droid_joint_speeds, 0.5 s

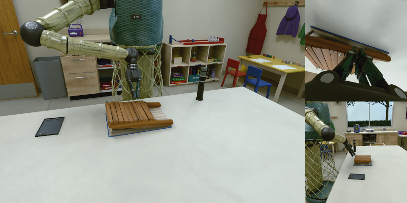R joints 66 35 70 130 23 80 93, 518 -10 81, 48 10 -87, -24 97 -2, 6. Torso joints 801. Base. Camera 1463 4 517, -89 8 -45, 8 100 2

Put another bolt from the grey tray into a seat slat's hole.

[0.00, 0.00, 0.00, -0.01, -0.01, -0.01, 0.00, 1.00, 0.000, 0.000, 0.000, 0.000]
